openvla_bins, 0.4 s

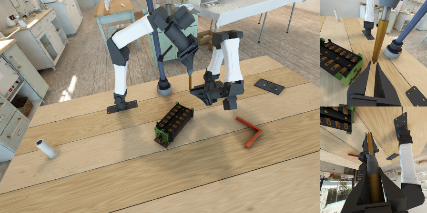R 141 -193 729, 71 55 44, 13 -72 69, 30. L 173 -84 834, -86 14 50, 29 -67 68, 16. Camera 682, -11 -70 -70

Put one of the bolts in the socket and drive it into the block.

127 126 127 128 128 127 85 128 128 128 128 128 128 55
